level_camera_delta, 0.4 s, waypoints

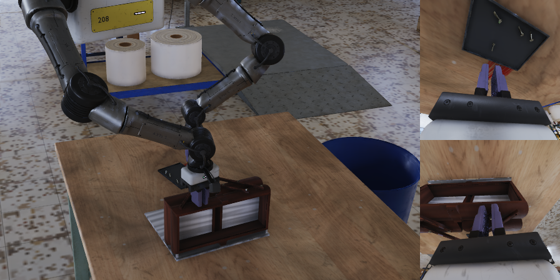R -6 992 1538, 0 100 0, -83 0 -56, 10. L -34 1111 1986, 0 100 0, -76 0 65, 10. Base. Camera 1174, 1 46 89, 100 -2 0

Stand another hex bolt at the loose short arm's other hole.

R505499507500406500500 L500500500 B500500500
